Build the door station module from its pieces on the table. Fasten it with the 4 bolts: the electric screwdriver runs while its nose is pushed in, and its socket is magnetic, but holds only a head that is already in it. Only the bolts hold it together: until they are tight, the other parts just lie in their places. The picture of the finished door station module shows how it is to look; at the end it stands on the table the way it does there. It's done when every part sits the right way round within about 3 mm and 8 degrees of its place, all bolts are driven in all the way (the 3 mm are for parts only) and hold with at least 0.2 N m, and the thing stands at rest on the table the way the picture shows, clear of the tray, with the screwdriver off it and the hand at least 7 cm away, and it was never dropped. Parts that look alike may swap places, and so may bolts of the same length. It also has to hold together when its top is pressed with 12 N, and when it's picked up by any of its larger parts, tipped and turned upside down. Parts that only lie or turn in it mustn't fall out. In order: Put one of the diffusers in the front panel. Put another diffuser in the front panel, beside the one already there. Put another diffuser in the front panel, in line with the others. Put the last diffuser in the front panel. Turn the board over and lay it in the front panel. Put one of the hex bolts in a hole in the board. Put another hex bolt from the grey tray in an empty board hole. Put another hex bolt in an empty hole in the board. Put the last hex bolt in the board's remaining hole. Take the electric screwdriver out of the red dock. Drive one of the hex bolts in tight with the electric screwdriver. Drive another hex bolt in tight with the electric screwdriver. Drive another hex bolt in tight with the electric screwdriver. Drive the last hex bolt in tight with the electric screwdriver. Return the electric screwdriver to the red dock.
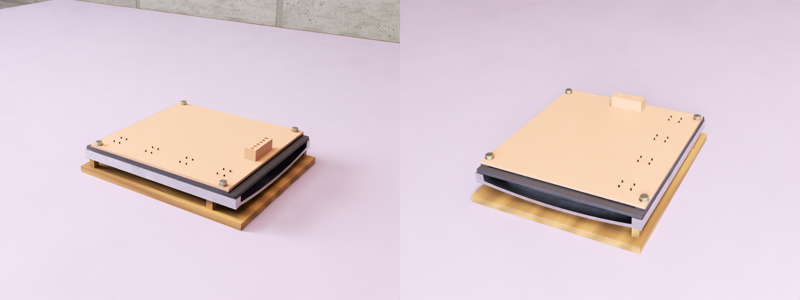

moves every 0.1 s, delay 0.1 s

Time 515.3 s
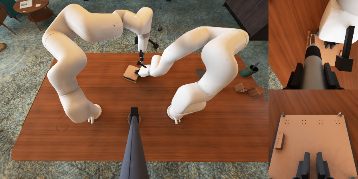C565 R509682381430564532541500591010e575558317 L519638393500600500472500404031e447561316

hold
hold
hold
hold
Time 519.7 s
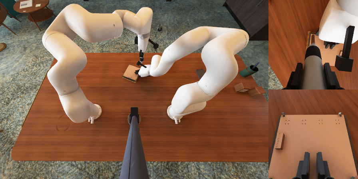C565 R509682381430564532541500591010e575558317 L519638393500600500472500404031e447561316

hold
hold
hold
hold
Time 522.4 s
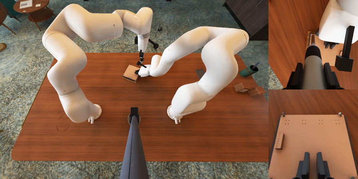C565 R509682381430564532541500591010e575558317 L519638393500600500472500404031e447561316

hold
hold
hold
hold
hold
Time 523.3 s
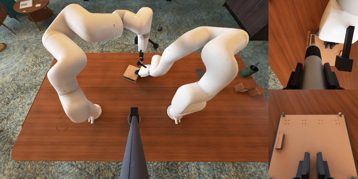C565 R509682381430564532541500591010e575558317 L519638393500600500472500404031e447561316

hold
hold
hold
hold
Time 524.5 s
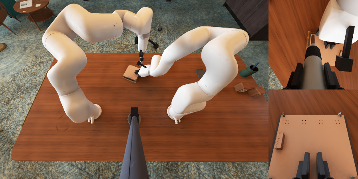C565 R509682381430564532541500591010e575558317 L519638393500600500472500404031e447561316

hold
hold
hold
hold
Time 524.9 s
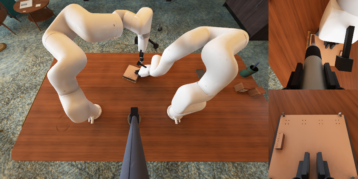C565 R509682381430564532541500591010e575558317 L519638393500600500472500404031e447561316

hold
hold
hold
hold
hold
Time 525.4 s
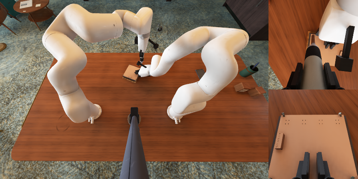C565 R509682381430564532541500591010e575558317 L519638393500600500472500404031e447561316

hold
hold
hold
hold
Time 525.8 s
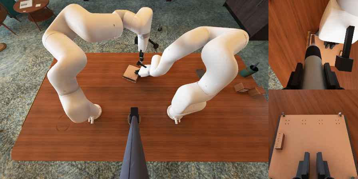C565 R509682381430564532541500591010e575558317 L519638393500600500472500404031e447561316

hold
L500500499
L500501499500500501500
L500501499
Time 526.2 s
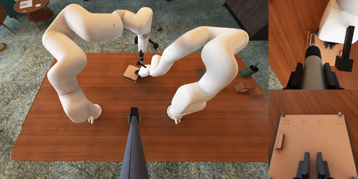C565 R509682381430564532541500591010e575558317 L519638393500600500472500404031e447561315

hold
hold
hold
hold
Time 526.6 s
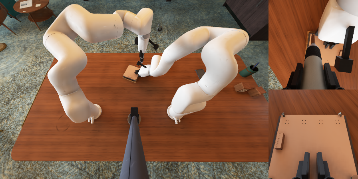C565 R509682381430564532541500591010e575558317 L519639393499600500472499404031e447561316

hold
hold
hold
hold
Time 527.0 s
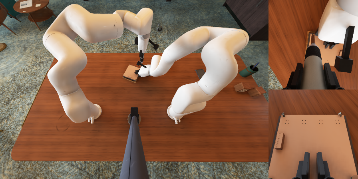C565 R509682381430564532541500591010e575558317 L519639393499600500472499404031e447561316

hold
hold
hold
hold
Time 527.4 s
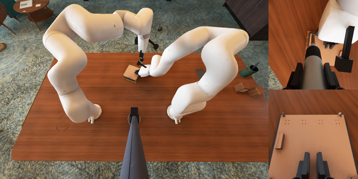C565 R509682381430564532541500591010e575558317 L519639393499600500472499404031e447561316

hold
hold
hold
hold
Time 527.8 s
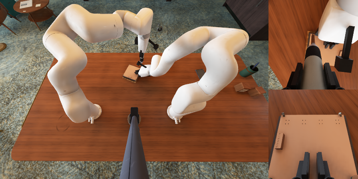C565 R509682381430564532541500591010e575558317 L519639393499600500472499404031e447561316

hold
hold
hold
hold
hold
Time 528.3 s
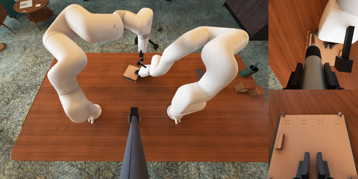C565 R509682381430564532541500591010e575558317 L519639393499600500472499404031e447561316

hold
hold
hold
hold
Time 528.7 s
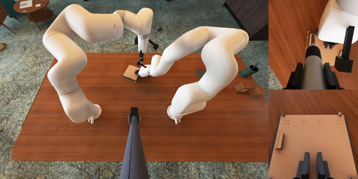C565 R509682381430564532541500591010e575558317 L519639393499600500472499404031e447561316

hold
hold
hold
hold
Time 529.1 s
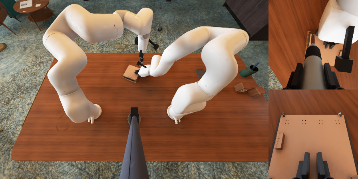C565 R509682381430564532541500591010e575558317 L519639393499600500472499404031e447561316

hold
hold
hold
hold
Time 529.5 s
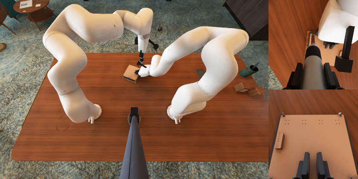C565 R509682381430564532541500591010e575558317 L519639393499600500472499404031e447561316

hold
hold
hold
hold
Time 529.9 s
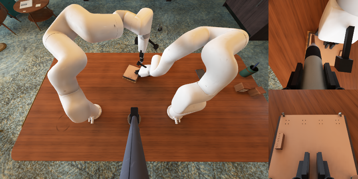C565 R509682381430564532541500591010e575558317 L519639393499600500472499404031e447561316

hold
hold
hold
hold
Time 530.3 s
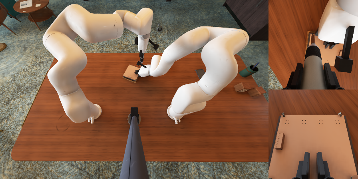C565 R509682381430564532541500591010e575558317 L519639393499600500472499404031e447561316

hold
hold
hold
hold
hold
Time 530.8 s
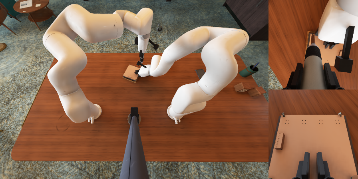C565 R509682381430564532541500591010e575558317 L519639393499600500472499404031e447561316

hold
hold
hold
hold
hold
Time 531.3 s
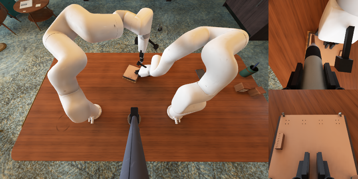C565 R509682381430564532541500591010e575558317 L519639393499600500472499404031e447561316

hold
hold
hold
hold
hold
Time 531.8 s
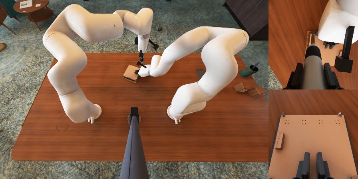C565 R509682381430564532541500591010e575558317 L519639393499600500472499404031e447561316

hold
hold
hold
hold
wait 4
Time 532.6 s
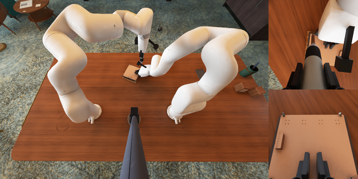C565 R509682381430564532541500591010e575558317 L519639393499600500472499404031e447561316

L500500500
L500501500
L500502500
hold
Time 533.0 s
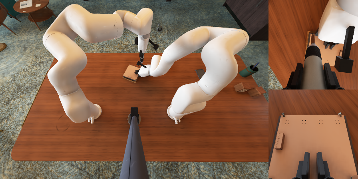C565 R509682381430564532541500591010e575558317 L519639393499600500472499404031e447561316

L500501500
L500501500
L500501500
L500501500
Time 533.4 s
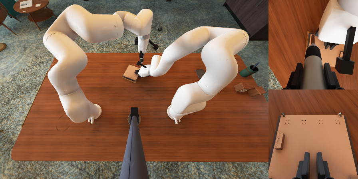C565 R509682381430564532541500591010e575558317 L519640393499600500472499404031e447562316

L500501500
L500501500
L501501501
hold
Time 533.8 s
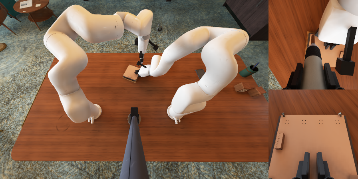C565 R509682381430564532541500591010e575558317 L519641393499600499472499404031e448562316

L502501501
hold
L502501501
L502501501
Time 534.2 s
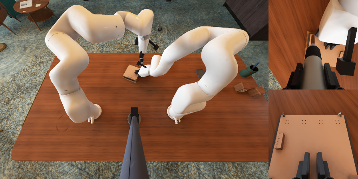C565 R509682381430564532541500591010e575558317 L519641393498600499472498404031e448562316

L502500502
L502500502
L503500502
hold
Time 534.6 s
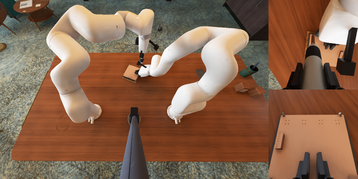C565 R509682381430564532541500591010e575558317 L519641393498600498472498404031e449563317

L503499502
L503499502
hold
hold
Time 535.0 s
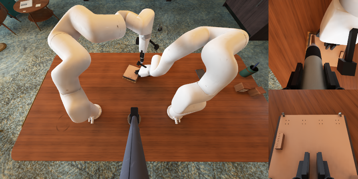C565 R509682381430564532541500591010e575558317 L520640394498600498472498404031e450563317

hold
hold
hold
hold
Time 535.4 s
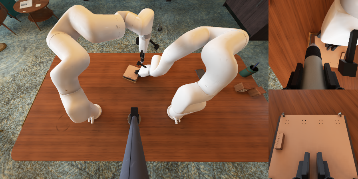C565 R509682381430564532541500591010e575558317 L520640394499600499472499404031e449563317

Le494500506
hold
hold
hold
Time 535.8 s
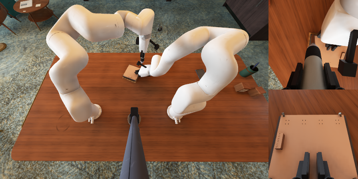C565 R509682381430564532541500591010e575558317 L520640394499600500472499404031e447562318

L500500500
L500498500
L500496500
L500494501
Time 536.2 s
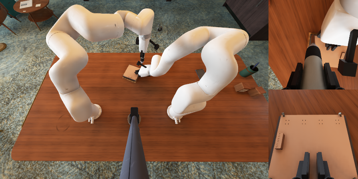C565 R509682381430564532541500591010e575558317 L520640394499600499472499404031e447562318

L500493501
L499495500
L498498499
hold
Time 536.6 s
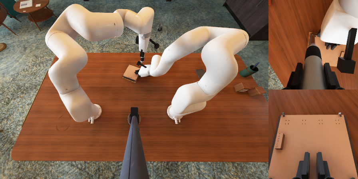C565 R509682381430564532541500591010e575558317 L520639394499600499472499404031e447562318

hold
L500498500
hold
hold
hold
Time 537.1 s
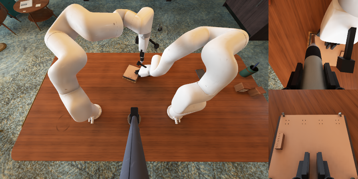C565 R509682381430564532541500591010e575558317 L520638394499600500472499404031e447562318

hold
hold
hold
hold
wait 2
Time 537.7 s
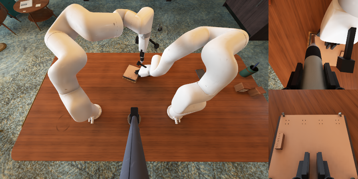C565 R509682381430564532541500591010e575558317 L520638394499600500472499404031e447562318

hold
hold
hold
hold
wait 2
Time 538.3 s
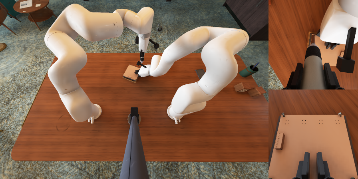C565 R509682381430564532541500591010e575558317 L520638394499600500472499404031e447562318

hold
hold
hold
hold
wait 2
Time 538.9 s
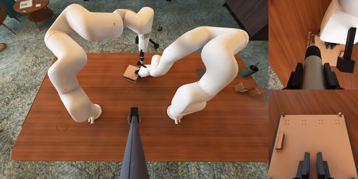C565 R509682381430564532541500591010e575558317 L520638394499600500472499404031e447562318

hold
hold
hold
hold
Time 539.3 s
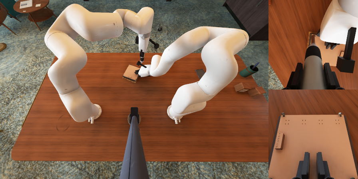C565 R509682381430564532541500591010e575558317 L520638394499600500472499404031e447562318

hold
hold
hold
hold
hold
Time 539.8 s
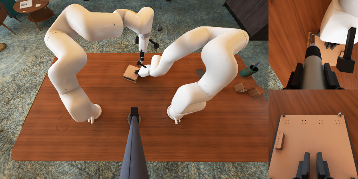C565 R509682381430564532541500591010e575558317 L520638394499600500472499404031e447562318

hold
hold
hold
hold
hold
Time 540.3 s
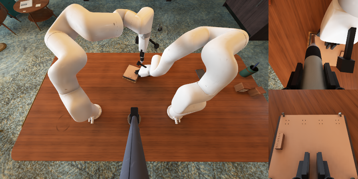C565 R509682381430564532541500591010e575558317 L520638394499600500472499404031e447562318

hold
hold
hold
hold
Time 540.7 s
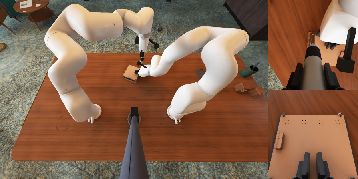C565 R509682381430564532541500591010e575558317 L520638394499600500472499404031e447562318

hold
hold
hold
hold
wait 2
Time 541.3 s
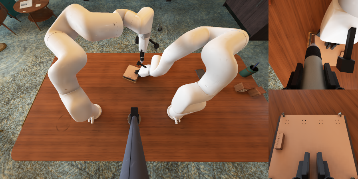C565 R509682381430564532541500591010e575558317 L520638394499600500472499404031e447562318

hold
hold
hold
hold
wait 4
